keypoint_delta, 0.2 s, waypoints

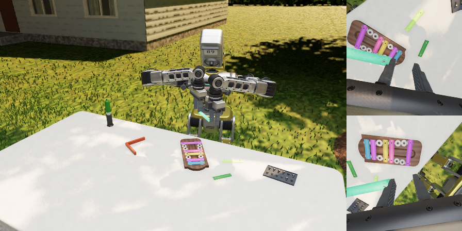R 126 577 1297, -1 100 2, -38 -2 93, 38. L 195 576 1132, 1 100 -1, 39 -1 -92, 38. Base. Camera 835, -1 43 90, 100 2 0

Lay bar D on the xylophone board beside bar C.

R497498500503499492501501500 L491500504499501500497499508 B500500500
